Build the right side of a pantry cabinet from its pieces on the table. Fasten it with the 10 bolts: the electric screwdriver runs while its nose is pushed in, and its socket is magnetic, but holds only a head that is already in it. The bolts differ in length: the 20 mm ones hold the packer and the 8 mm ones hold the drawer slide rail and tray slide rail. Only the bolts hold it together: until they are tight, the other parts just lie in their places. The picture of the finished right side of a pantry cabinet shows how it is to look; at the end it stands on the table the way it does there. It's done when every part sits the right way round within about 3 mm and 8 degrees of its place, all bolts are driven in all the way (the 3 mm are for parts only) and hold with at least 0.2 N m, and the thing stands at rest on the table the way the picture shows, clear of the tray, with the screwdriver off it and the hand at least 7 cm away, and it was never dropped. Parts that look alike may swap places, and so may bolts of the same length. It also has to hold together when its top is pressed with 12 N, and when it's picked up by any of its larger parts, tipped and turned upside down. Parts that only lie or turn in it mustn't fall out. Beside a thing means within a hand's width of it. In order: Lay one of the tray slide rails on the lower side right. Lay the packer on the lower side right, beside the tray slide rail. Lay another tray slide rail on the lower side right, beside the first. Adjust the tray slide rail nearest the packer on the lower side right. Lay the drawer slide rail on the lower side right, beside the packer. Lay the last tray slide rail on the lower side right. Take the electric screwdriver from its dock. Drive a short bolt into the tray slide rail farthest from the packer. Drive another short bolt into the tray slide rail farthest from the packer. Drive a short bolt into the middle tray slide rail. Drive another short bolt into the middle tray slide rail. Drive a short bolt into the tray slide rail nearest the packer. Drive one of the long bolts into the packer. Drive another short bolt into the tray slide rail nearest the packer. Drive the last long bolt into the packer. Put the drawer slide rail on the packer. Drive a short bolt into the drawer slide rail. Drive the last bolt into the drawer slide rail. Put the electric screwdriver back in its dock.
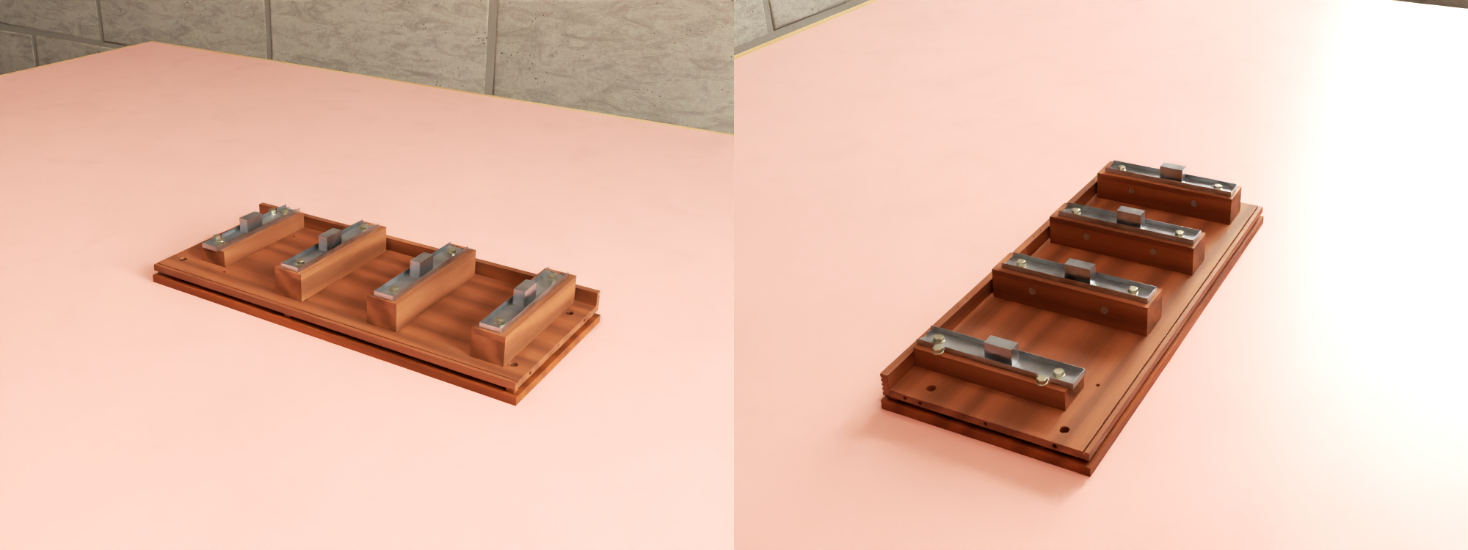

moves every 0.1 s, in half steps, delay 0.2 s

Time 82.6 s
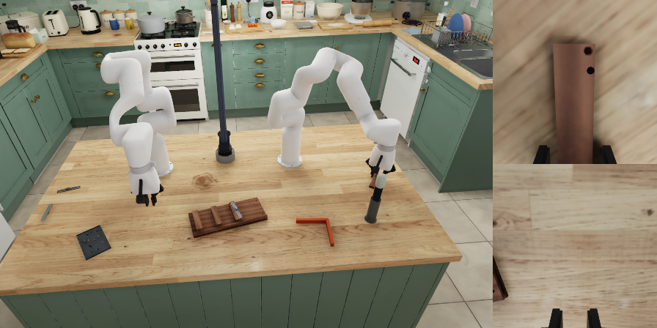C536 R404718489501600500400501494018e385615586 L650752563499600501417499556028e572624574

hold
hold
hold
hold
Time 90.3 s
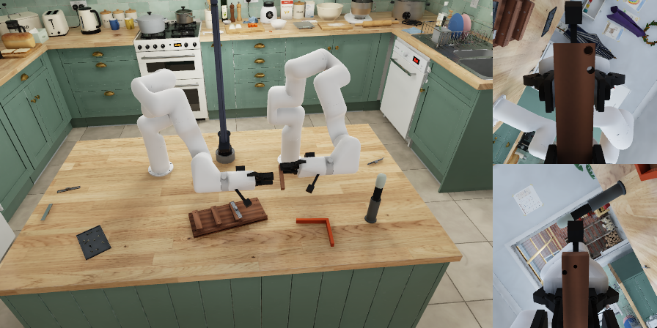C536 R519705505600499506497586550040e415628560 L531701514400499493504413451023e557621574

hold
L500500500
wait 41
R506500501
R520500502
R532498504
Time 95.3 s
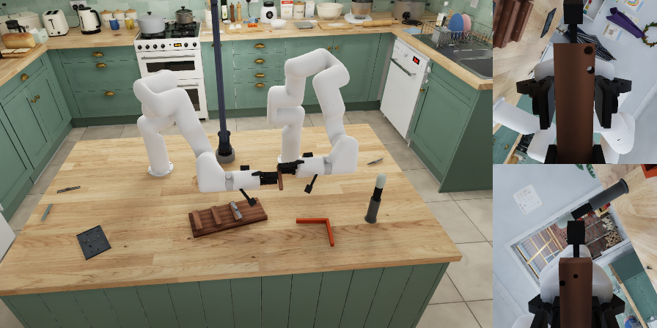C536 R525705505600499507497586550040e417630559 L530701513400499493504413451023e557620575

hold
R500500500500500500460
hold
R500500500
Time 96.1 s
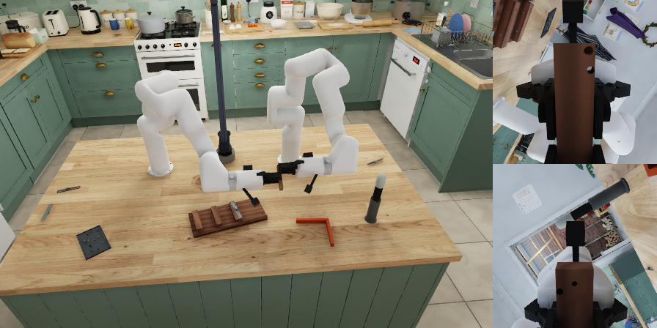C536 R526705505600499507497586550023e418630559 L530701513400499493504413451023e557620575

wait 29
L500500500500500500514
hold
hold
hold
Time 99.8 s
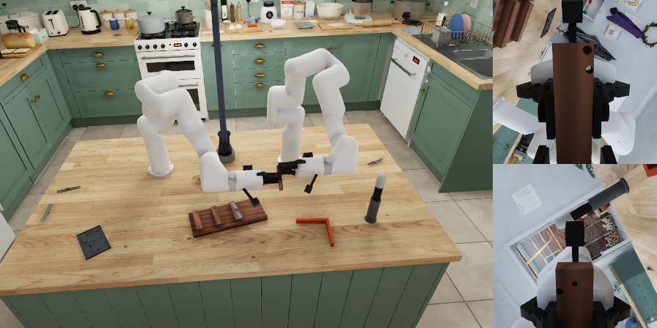C536 R526705505600499507497586550023e418630559 L530701513400499493504413451038e557620575

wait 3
R490500499 L512500501
R478502499 L528500501
R472512499498500504500 L540502501e503510478
R475522503495500509500 L538504503
R481530506490500519500 L526508501501502494500
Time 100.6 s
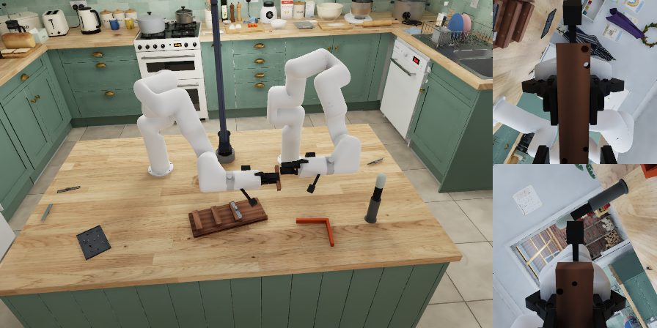C536 R523706505600500506497587550023e416629559 L535701514400499493504413451037e558621573

R483530506484498528500 L516514500502502484500
R485534506479496540500 L506518501501502472500
R483536506474494549500 L506520503503500460500
R481534504471492555500 L506520501502500448500
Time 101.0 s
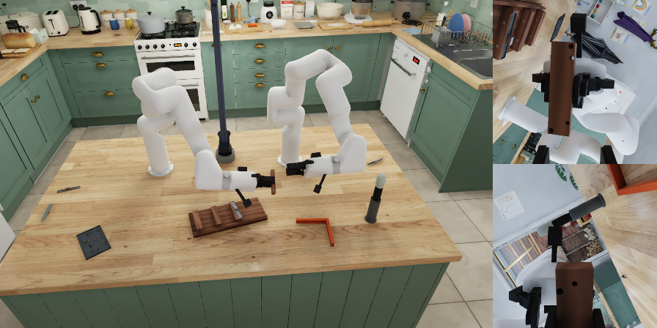C536 R519713506598519507480589541023e415627563 L539703514401509494495414450038e558621574

R479534503471490557500 L506520501503500442500
R479536503472486559500 L506520501504500436500
R479534503473484557500 L508520501504500434500
R480532501475482557500e519500525 L510518499504500432500
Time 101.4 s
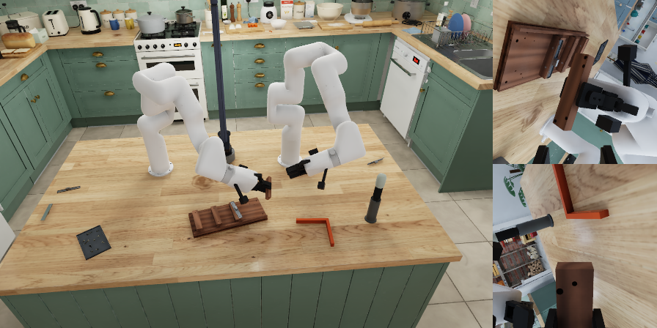C536 R515720508583556506444580521023e414624569 L541708514411546495463423448037e558616595

R479536505477480558500 L512518500504500432500
R483534506479478556500 L510518499504500434500
R481538508481476558500 L510518499504500434500
R479536507485474559500 L510518499504500434500
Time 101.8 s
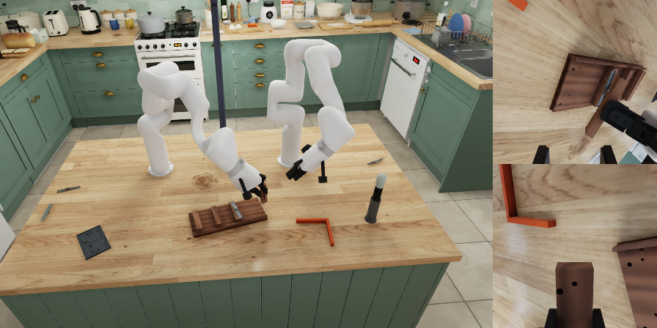C536 R511727508554584504416554499023e418625573 L543712514441580497433449446037e558616611

R479534505487474559500 L510518501504500434500
R478534501489476553500 L510518501503500440500
R480534501493480543500 L510518501502500450500
R484534502496484534500 L510518503503500462500
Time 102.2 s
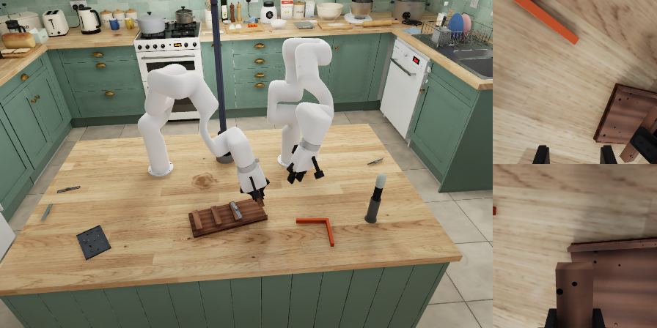C536 R507734509518598501404517479023e427629575 L545715514480598498419482445037e555616615

R488536502499490522500 L509518505503500476500
R494536501 L505512505502500486500
R494536499500498504500
R500524500
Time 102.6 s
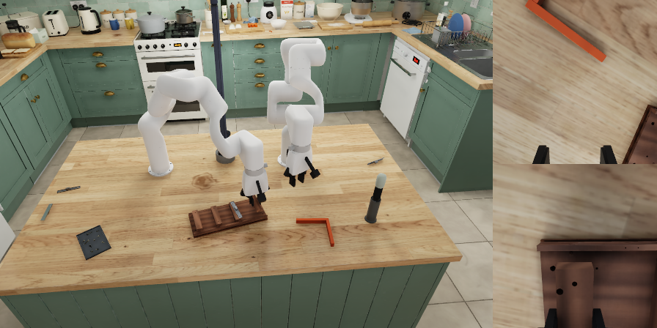C536 R504741510500600500404500471023e433634574 L547718514499600500417499445037e553616613

R500512502
hold
hold
hold
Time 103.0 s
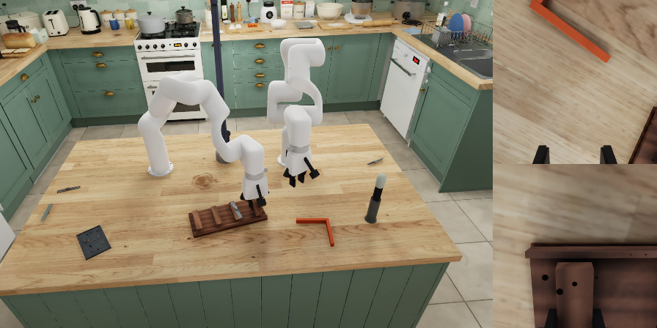C536 R504744510500600500404500471023e434635574 L547718514500600500417500445038e553616613

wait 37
R500504500
R498510500e507506505
R498518500
R500518500
R500516500
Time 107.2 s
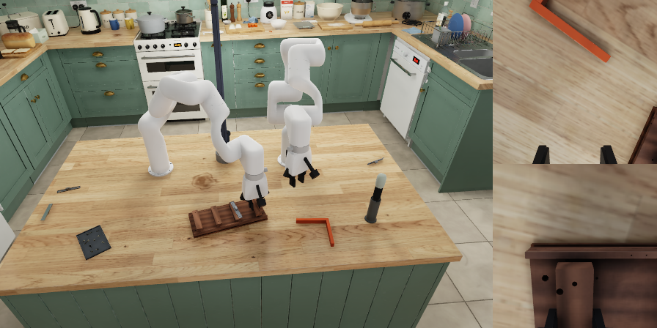C536 R504745510500600500404500471023e435636574 L547718514500600500417500445038e553616613

R500512500
hold
R500506500
hold
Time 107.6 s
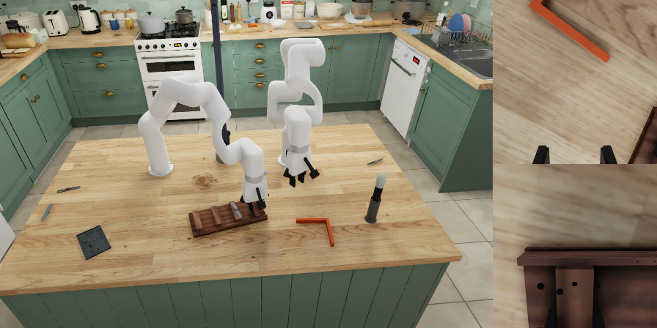C536 R504748509500600500404500471023e436637574 L547718514500600500417500445038e553616613

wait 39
R500504502500500500514
R500504502500500500513
hold
hold
hold
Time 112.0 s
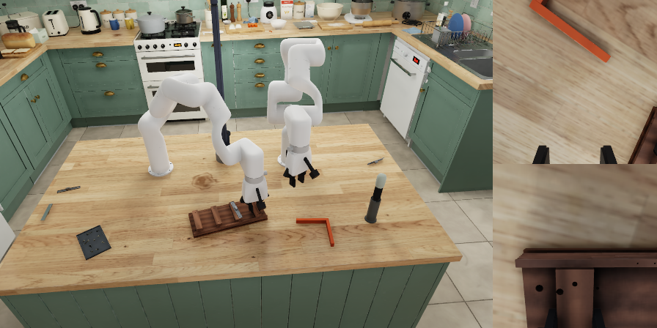C536 R504749510500600500404500471026e436637574 L547718514500600500417500445038e553616613

hold
hold
hold
hold
hold
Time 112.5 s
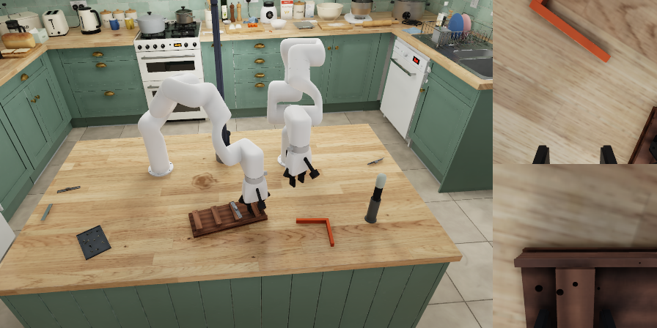C536 R504749510500600500404500471036e436637574 L547718514500600500417500445038e553616613

R500492500
R500478500
R496456500500502500508
R486440498500504500500
R468436498500508500500
R444444495502514500500
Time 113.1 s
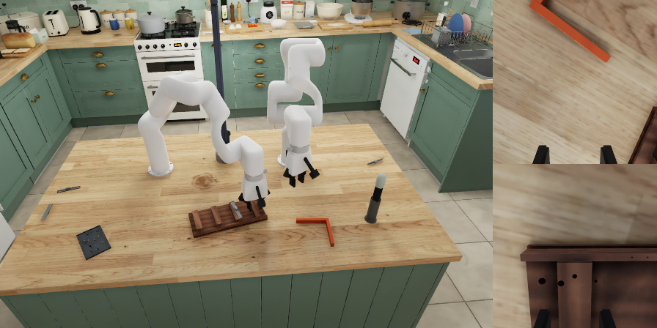C536 R503743510500600500404500472040e433634575 L547718514500600500417500445038e553616613

R420458494502520500500
R402470492500526500500
R396484495500530502500
R392492495500532502500
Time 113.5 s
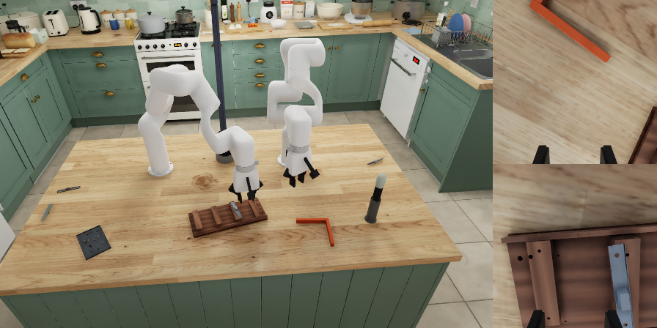C536 R491732508501600500402501482044e421625577 L547718514500600500417500445038e553616613

R390496492502534500500
R388498490502536500500
R388500490500536500500
R392502495500534502500
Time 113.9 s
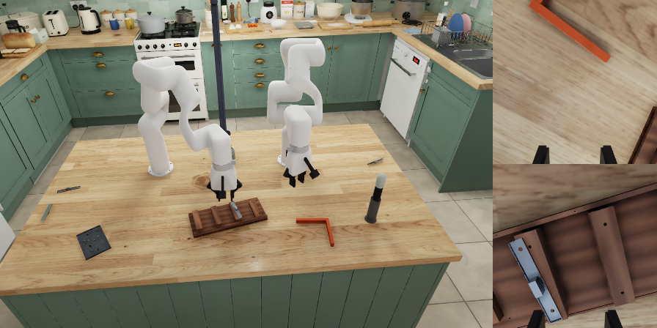C536 R471731507500600500400500502044e410620579 L547718514500600500417500445038e553616613

R386502494500538502500
R390502494500536500500
R390500494500536500500
R392498491500534500500e428498511
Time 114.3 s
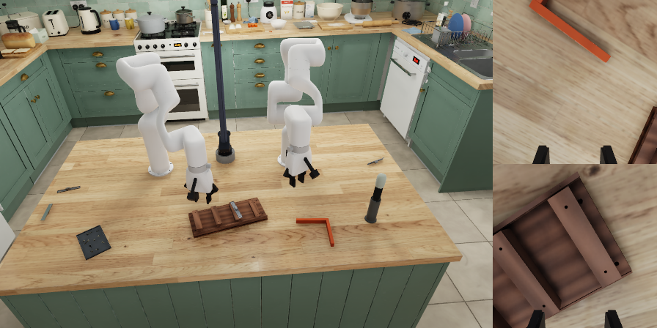C536 R445731506500600500405500532044e391616581 L547718514500600500417500445037e553616613

R388496490502534502500
R390498492502532500500
R388496494500532500500
R386496494500532502500
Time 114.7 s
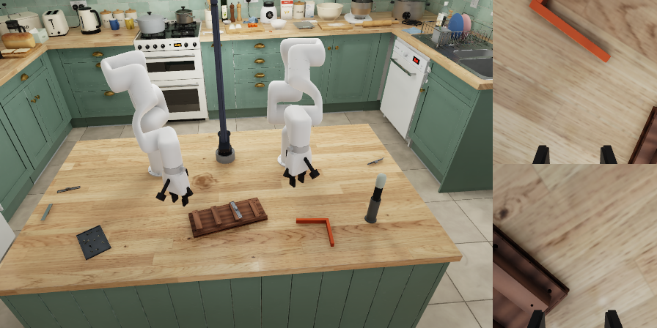C536 R426731504500600500414500551044e380616583 L547718514500600500417500445037e553616613

R390496494500528502500
R386500492500526502500e467506524
R388502494500524500500
R393500499500520500500
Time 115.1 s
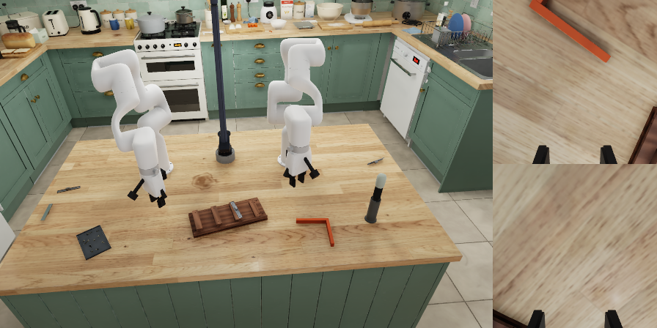C536 R399730502501600500429500571044e368617591 L547718514500600500417500445037e553616613

R387500504500520500500
R390500510502518502500e483506526
R393500519502516502500
R394500527500514502500
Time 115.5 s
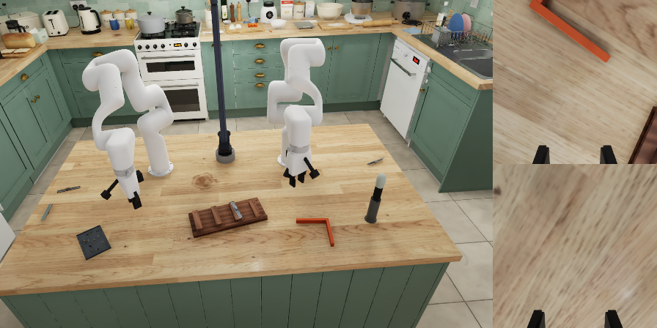C536 R377730503501600500440501580044e364618596 L547718514500600500417500445037e553616613

R399502538500512500500
R404504546500510500500
R405500553500510500500e485516555
R408498559500508502500
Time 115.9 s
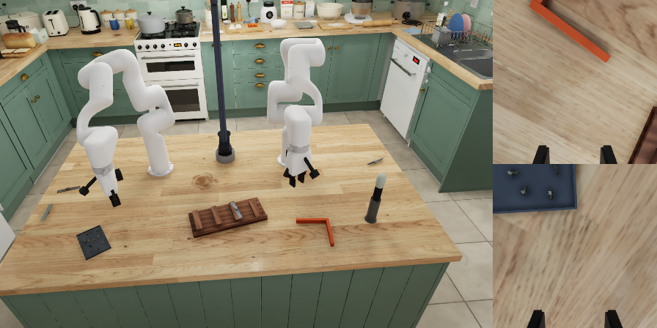C536 R355730509501600500448500586044e361620604 L547718514500600500417500445037e553616613

R405496563500508502500
R414498562502506500500
R409500563502508500500e503514541
R407500563
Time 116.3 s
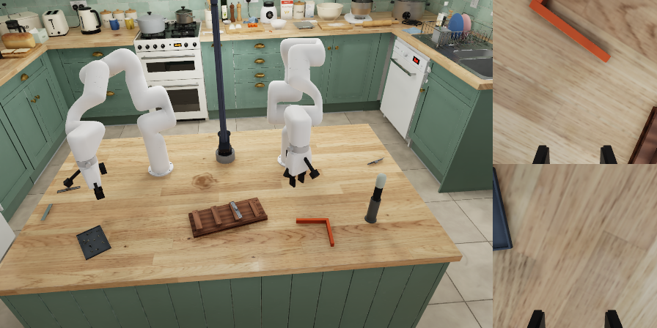C536 R336730521500600499453501588044e361624615 L547718514500600500417500445037e553616613

R410500559500506500500
R406496559500508502500
R408498559500510502500e500506514
R410500559502510500500
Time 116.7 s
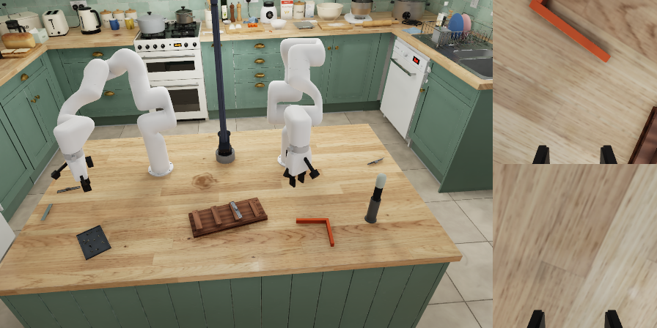C536 R317730534501600500458501591044e361626621 L547718514500600500417500445037e553616613

R410504559502510500500
R412506560500508500500e486506502
R416516556500508502500
R429528550500508502500
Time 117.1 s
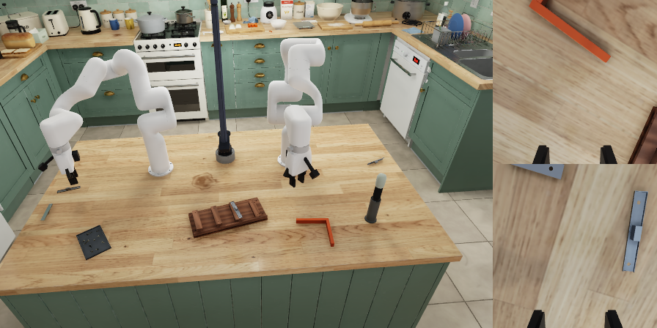C536 R301730544500600500463500593044e360627622 L547718514500600500417500445037e553616613

R454536531
R473538519500504500500
R494530501
hold
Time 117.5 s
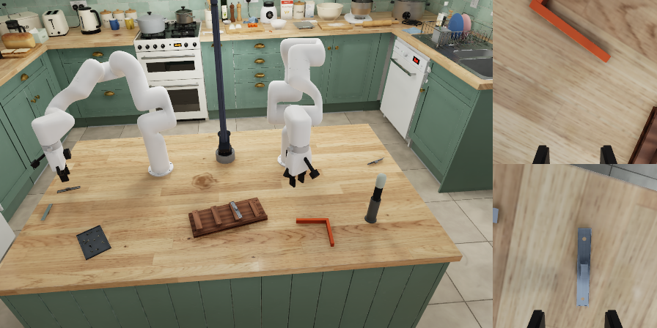C536 R286735555500600500468500595044e355629622 L547718514500600500417500445037e553616613

hold
hold
hold
hold
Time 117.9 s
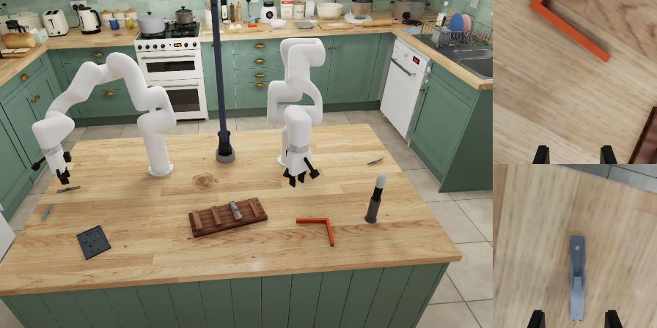C536 R285739555500600500468500595044e353630621 L547718514500600500417500445037e553616613

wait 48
R500500500500500500478 L500500500500500500507
R496512500 L512500501502498500500
R490528501 L530502506502496500500
R488542500 L555506511500488500500
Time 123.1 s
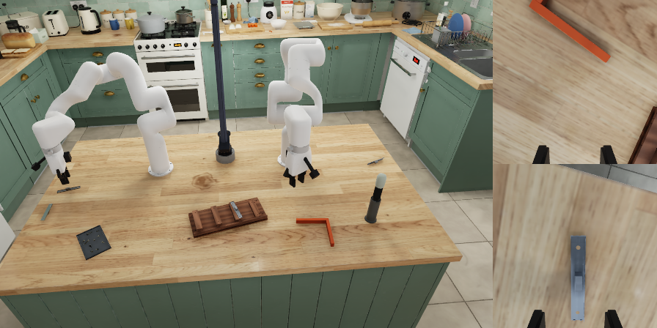C536 R285740555500600500468500595037e353630621 L547718515500600500417500444040e553616613

R486550498e464524501 L578508520500482500500
R492546497 L598508522500474500500
R496538500500500502478 L606508525500468500500
R498522498 L607510528500464500500
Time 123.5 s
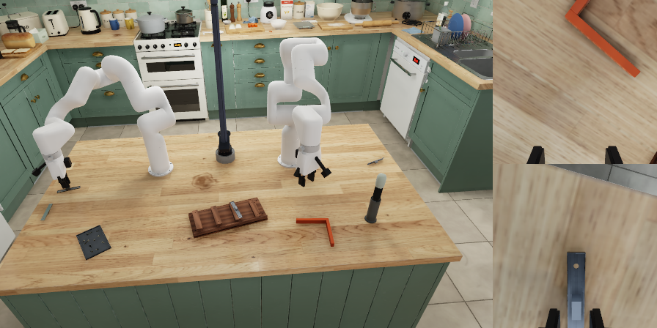C536 R283748555501600500468500595022e347633621 L560719517500600500422500437044e553616615

L609510528500464500500
L607510531500464500500
L608510538500464500500
L601508543500464498500
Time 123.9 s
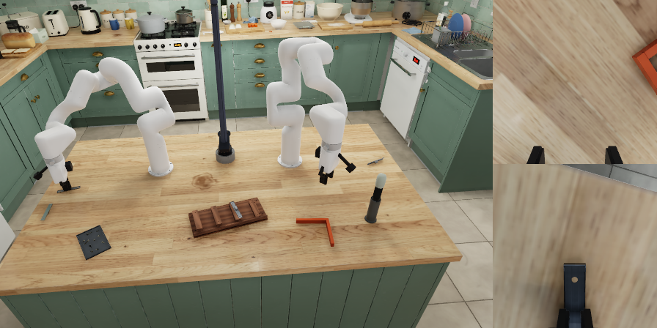C536 R283752555500600500468500595007e344636621 L585722524499600500443500418044e552616615

L598510553500464498500
L591508560500464498500
L592508570500462498500
R500500500 L582508573500464498500
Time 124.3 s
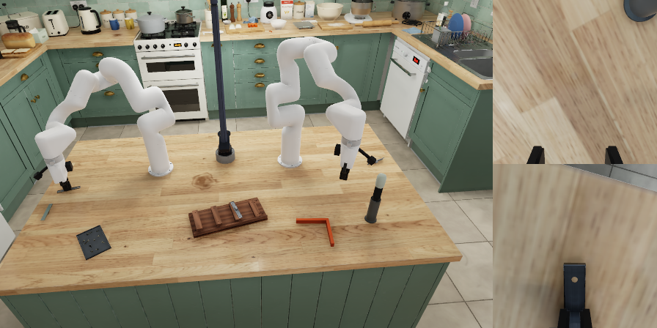C536 R283752555500600500468500595007e344636621 L605723534499600500466500406044e552616614

L581510581500464500500
L575510580500466500500
L575510580500464498500
L572510582500464498500
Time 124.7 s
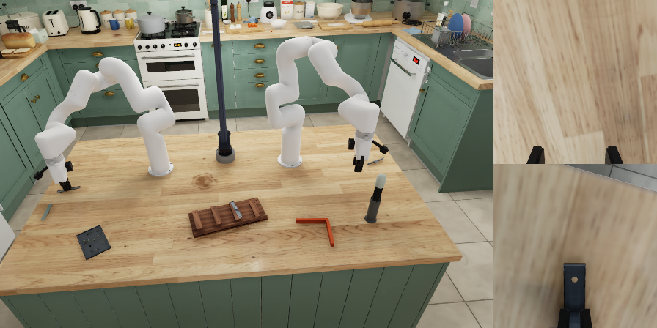C536 R283752555500600500468500595007e344635621 L622725550499600500491500400045e552616614

L572512586502462500500
L574510586502464500500
L572508586500464498500
L572510586500466498500
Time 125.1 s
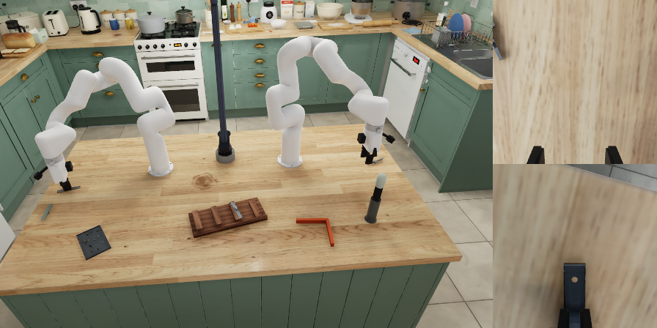C536 R283752555500600500468500595007e344635621 L635727565499600500514500401044e553616612

L572514584500468500500
L567526575500474500500
L560538566500480498500
L541546545502490498500
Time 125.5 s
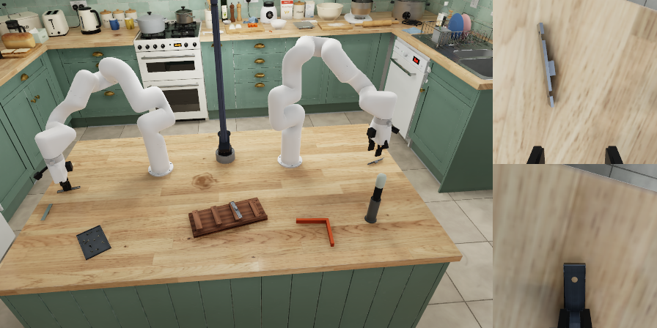C536 R283752555500600500468500595007e344636621 L652730585499600499539500408045e562616602

L521544523
L505532505500498498500
hold
L500502500
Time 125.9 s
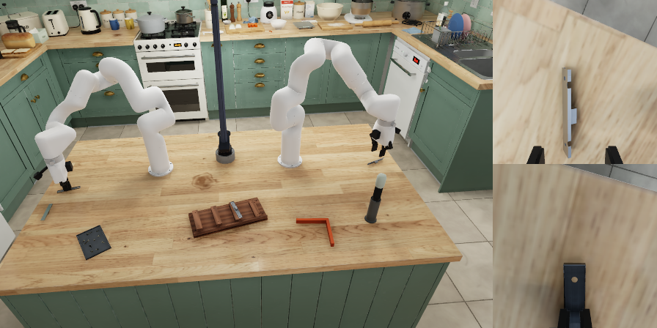C536 R283752555500600500468500595007e344636621 L657739591499600500544500410045e570618593

hold
hold
hold
hold
hold
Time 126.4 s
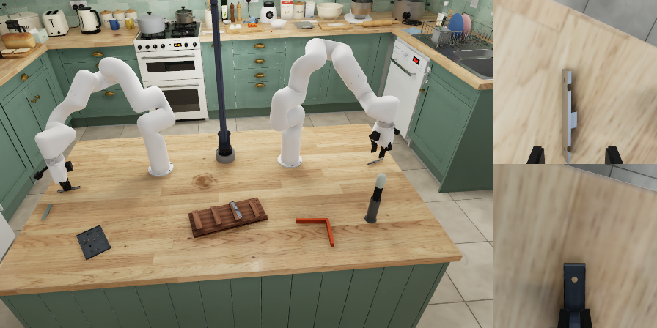C536 R283752555500600500468500595007e344635621 L657739591500600500544500410044e570618593

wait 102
L500500498
R500486500 L503502490502500502500
R500468500 L508504481505502505500
R502444496500494500500 L512506469513502508500
R511430491500488498500 L514506467519500508500
